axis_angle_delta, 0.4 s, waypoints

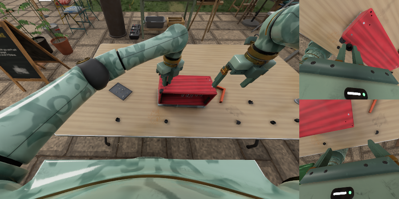R 421 -332 271, 0 0 -100, 0 -100 0, 110. L 492 -88 203, -1 1 -100, 49 -87 -1, 20. Base. Head 0 57. Camera 142 -1 584, 54 0 -84, 0 -100 0

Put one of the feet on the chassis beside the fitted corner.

right position: 0.0 0.1 0.0
left position: 0.1 -0.4 -0.5; rotation: -0.27 -0.68 -0.68 0.8; gripper: 1.7
